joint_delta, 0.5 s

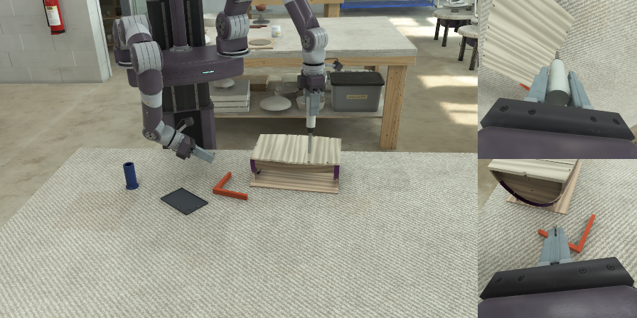R joints -8 76 20 106 -60 -65 146, 330 28 113, 15 82 -56, 99 -8 15, 2. L joints 21 30 27 81 0 42 -114, 472 349 308, 0 -1 -100, 100 -5 0, 34. Torso joints 854. Base. Camera 1728 -164 841, -87 18 -46, 23 97 -4

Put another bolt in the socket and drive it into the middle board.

R487511497503497472597501 L500499500500500501500490
